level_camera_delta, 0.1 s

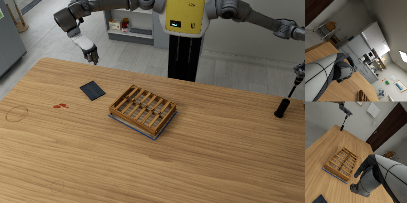R -309 763 996, 0 100 0, 81 0 -58, 10, tips 15 32 134, 16 70 135, 7 47 80, -11 44 71. L 631 717 896, -100 1 4, 4 -6 100, 0, tips 25 -82 121, 25 -91 108, 5 -49 81, -13 -49 81. Base. Camera 1816, -1 73 68, 100 1 0

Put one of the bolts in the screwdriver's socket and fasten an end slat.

R500500500500500500499t500500500i500500500m500500500r500500500 L500486500500500500500t503487489i499509499m500499497r500500497 B500500500
